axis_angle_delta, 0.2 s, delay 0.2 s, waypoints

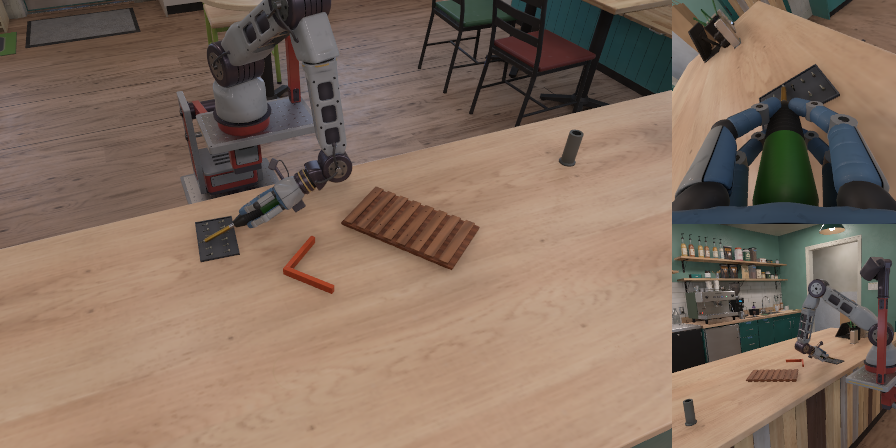R 726 -101 61, -7 -89 -45, -84 30 -45, 7, tips 20 -10 145, 18 13 146, -18 13 145, -18 -12 146. Base. Camera 1757 -284 928, -70 28 -66, 38 93 0

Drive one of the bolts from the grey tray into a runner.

position: 0.1 0.0 0.0; rotation: 0.08 -0.84 -0.53 3.1; gripper: 0.0; thumb: -0.2 1.3 -0.6; index: 0.0 -2.3 -1.0; middle: 0.0 -1.9 -0.9; ring: 0.0 2.1 -1.1
base: 0.0 0.0 0.0
